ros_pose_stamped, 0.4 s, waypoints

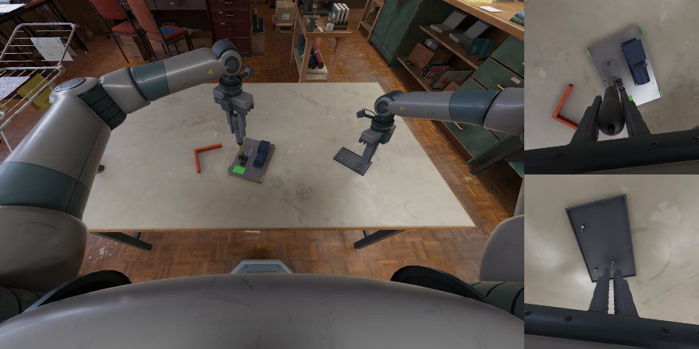R 590 -460 34, -19 -10 -98, 47 -88 0, 8. L 640 87 167, 0 0 -100, -54 -84 0, 34. Base. Head -1 56. Camera 125 -3 645, 55 0 -84, -1 -100 0
right_pose: {position: {x: 0.5905, y: -0.4604, z: 0.0344}, orientation: {x: 0.964, y: 0.241, z: -0.105, w: 0.027}}
right_gripper: {position: 0.0084}
left_pose: {position: {x: 0.6396, y: 0.0866, z: 0.1668}, orientation: {x: -0.960, y: 0.280, z: 0.002, w: 0.002}}
left_gripper: {position: 0.0343}
base: {forward: 0.0000, left: 0.0000, turn_left: 0.000}
head: {pan: -0.009, tilt: 0.986}

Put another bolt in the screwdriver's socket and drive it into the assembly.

right_pose: {position: {x: 0.5912, y: -0.4608, z: 0.0267}, orientation: {x: 0.966, y: 0.238, z: -0.102, w: 0.026}}
right_gripper: {position: 0.0092}
left_pose: {position: {x: 0.6397, y: 0.0871, z: 0.1622}, orientation: {x: -0.960, y: 0.281, z: 0.002, w: 0.001}}
left_gripper: {position: 0.0244}
base: {forward: 0.0001, left: 0.0001, turn_left: 0.000}
head: {pan: -0.011, tilt: 0.986}
